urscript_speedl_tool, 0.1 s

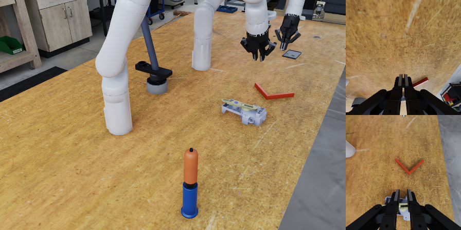R 325 453 1082, 27 88 40, 85 -2 -52, 16. L 547 550 1432, -22 91 -35, 79 -5 -62, 3. Camera 692, -1 56 83, 100 1 0

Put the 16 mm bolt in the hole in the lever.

speedl(in_tool([0.025, -0.004, 0.088, -0.01, 0.05, 0.08]), a=5) # right
rq_move(207) # right
speedl(in_tool([-0.191, 0.013, 0.069, 0.01, -0.27, -0.05]), a=5) # left
rq_move(254) # left
